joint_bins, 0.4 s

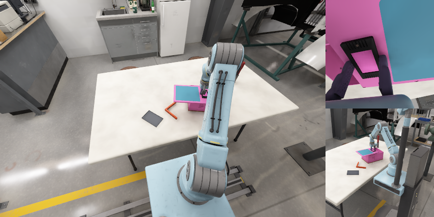R joints 26 47 -3 89 -11 53 -26, 566 -273 950, 0 0 -100, 33 94 0, 48. Torso joints 584. Base. Camera 14 166 1565, 61 -16 -78, -25 -97 0

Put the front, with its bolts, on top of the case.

151 151 128 80 118 157 99 134 128 128 128 128
